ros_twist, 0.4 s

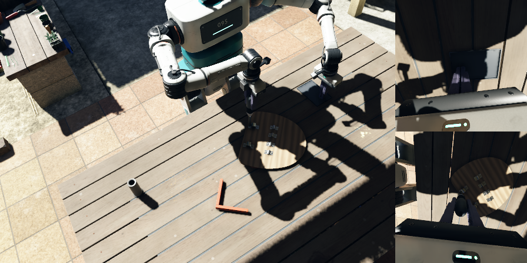R 386 -29 179, 0 0 -100, 100 0 0, 31. L 445 361 15, 0 3 -100, -100 -7 0, 2. Base. Camera 1113 -584 1287, -54 21 -81, 51 85 -12

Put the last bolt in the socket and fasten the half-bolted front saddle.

right_twist: {linear: {x: 0.000, y: 0.000, z: -0.009}, angular: {x: 0.00, y: 0.00, z: 0.00}}
right_gripper: {position: 0.022}
left_twist: {linear: {x: 0.000, y: -0.019, z: 0.065}, angular: {x: -0.04, y: -0.01, z: 0.00}}
left_gripper: {position: 0.000}
cmd_vel: {linear: {x: 0.000, y: 0.000}, angular: {z: 0.000}}
